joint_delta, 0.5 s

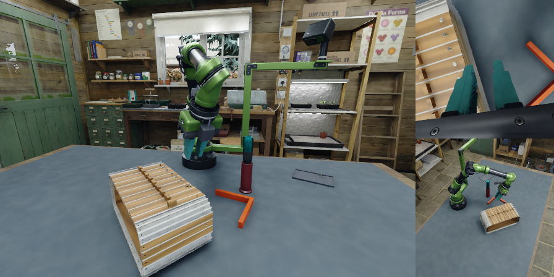R joints -1 31 22 81 -60 120 -54, 380 70 194, -36 -29 -89, -62 78 0, 24. Camera 864 198 366, -95 -17 -26, -18 98 0

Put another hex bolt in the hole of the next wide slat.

R563492496516683376832500
